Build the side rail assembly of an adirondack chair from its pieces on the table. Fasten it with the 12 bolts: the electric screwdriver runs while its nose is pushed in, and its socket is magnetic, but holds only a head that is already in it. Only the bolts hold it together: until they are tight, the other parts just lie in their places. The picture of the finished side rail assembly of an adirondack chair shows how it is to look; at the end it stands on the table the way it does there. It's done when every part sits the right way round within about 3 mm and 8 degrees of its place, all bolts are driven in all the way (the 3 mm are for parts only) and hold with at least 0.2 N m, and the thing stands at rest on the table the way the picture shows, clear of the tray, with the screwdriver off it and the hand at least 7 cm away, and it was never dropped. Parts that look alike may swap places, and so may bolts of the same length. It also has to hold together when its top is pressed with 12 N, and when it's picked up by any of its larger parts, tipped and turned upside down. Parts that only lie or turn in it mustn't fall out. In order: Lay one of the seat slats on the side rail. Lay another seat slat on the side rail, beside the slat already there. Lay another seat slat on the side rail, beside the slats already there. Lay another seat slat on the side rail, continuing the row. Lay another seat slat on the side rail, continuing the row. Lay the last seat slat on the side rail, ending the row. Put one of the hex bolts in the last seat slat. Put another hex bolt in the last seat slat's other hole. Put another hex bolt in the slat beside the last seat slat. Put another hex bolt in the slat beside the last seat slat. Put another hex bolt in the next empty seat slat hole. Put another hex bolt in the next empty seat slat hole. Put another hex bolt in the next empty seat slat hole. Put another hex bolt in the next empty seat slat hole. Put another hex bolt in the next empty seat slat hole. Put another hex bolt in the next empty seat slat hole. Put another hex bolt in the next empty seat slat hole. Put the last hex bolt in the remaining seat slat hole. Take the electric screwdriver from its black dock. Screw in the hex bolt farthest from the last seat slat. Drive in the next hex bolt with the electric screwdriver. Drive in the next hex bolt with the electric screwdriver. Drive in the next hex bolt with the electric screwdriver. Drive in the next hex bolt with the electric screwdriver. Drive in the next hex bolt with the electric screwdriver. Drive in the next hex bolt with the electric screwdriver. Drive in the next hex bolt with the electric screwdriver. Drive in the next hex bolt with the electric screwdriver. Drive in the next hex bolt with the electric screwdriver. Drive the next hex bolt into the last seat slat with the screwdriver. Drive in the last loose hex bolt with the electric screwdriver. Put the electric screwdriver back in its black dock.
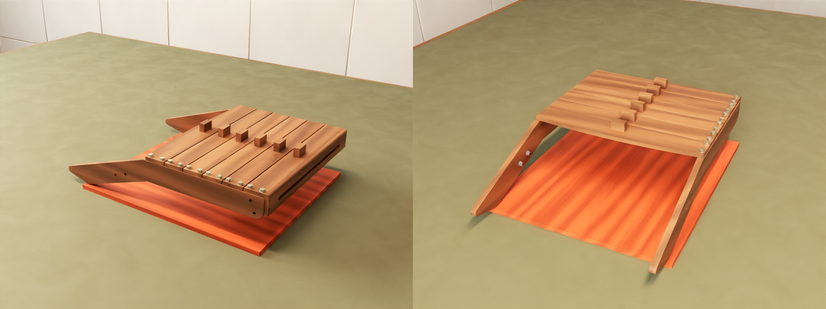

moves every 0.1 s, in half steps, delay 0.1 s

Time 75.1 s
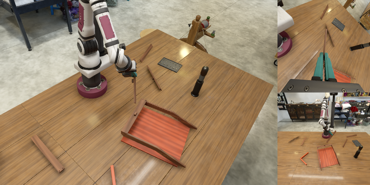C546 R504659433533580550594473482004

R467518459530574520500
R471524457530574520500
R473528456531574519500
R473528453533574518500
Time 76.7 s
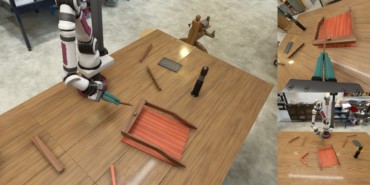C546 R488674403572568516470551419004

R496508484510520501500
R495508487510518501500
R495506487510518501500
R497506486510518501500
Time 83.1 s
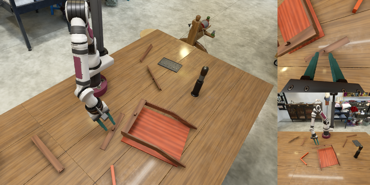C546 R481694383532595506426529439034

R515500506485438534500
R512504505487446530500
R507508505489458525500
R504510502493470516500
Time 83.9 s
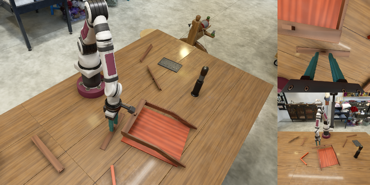C546 R484697384500600500464500407034

hold
hold
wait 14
R500504500
R499510503
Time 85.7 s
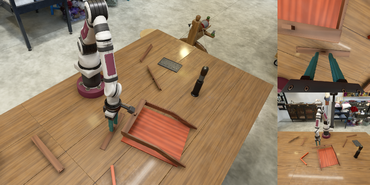C546 R484697384500600501464500407034

R499516503
R499518503
R498518501
R498518501
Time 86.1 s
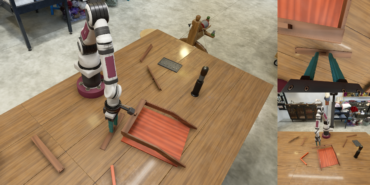C546 R484700384500600501464501407034

R498514501
R500508500
hold
hold
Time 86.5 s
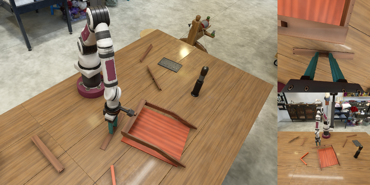C546 R484703385500600501464500407034

R500500500500500500475
hold
hold
hold
hold
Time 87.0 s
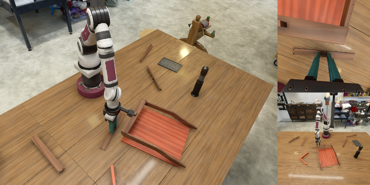C546 R484703385500600501464500407017

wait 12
R500498500
R500494500
R501486502
R504472502
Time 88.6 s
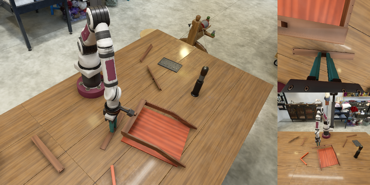C546 R484702385500600501464500407017

R508456502
R515440506
R525430507503502501500
R534422508
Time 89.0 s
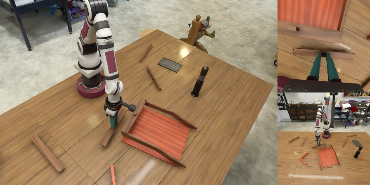C546 R485693385500600500464500407017

R547422510502502499500
R559434515502504499500
R572452517502504499500
R580478519502504499500
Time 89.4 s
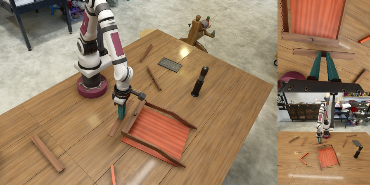C546 R495677388499600501462500408017

R582500518501504497500
R571520515501504497500
R553532512501504497500
R534536508
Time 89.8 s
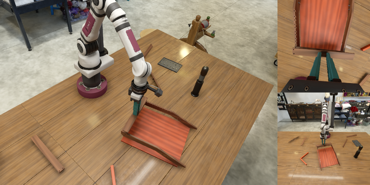C546 R511676391499600501459500409017

R518532504
R507522501
R503512501
R500506500
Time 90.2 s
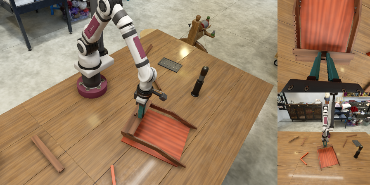C546 R516682392500600501458501409017

hold
hold
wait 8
R500502500
R500504500
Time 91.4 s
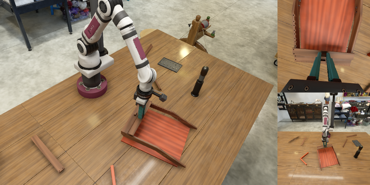C546 R516683392500600501458501409017

R500506500
R501506502
R499506503
R498506501
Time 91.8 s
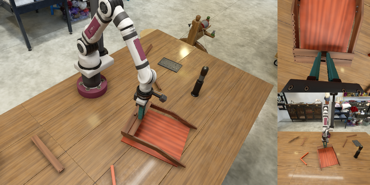C546 R516684392500600501459501409017

R498504501
hold
R500502500
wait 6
R500502500500500500517
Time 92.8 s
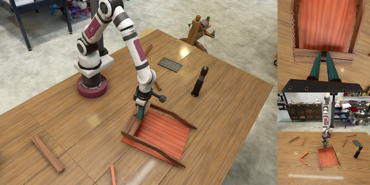C546 R516685393500600501459501409017

hold
hold
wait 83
R500498500
R500494500
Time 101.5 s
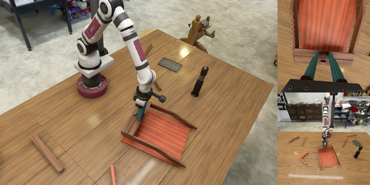C546 R516685393500600501459501409034

R500490500
R502484503500498500500
R503478510500494500500
R506474527500482500500
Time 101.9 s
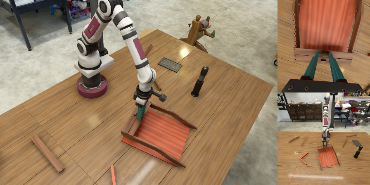C546 R516683393500600501459501409034

R510476545500468500488
R513482568500454500500
R517488582500442500500
R519494595501434502500
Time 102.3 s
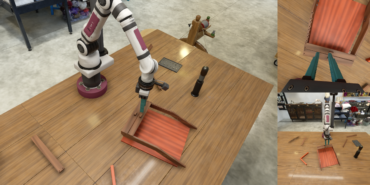C546 R518678402500600500480500402023

R520500601503430501500
R521506603503428501500
R521512603503430501500
R522518600504430500500
